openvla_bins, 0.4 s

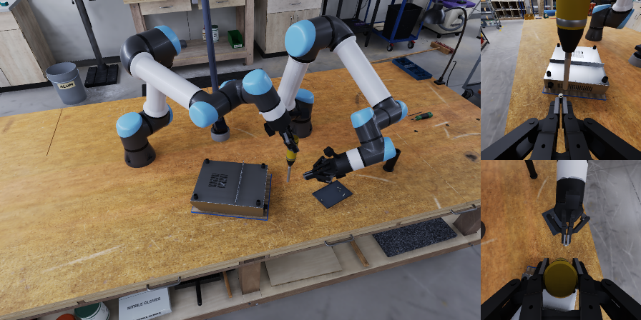R 183 -58 1025, 49 61 62, 5 69 -72, 36. L 264 56 1116, -87 35 35, 1 -69 72, 3. Camera 999, -2 -73 -69

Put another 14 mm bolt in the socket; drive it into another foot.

128 128 128 128 128 128 78 110 150 139 140 149 213 10
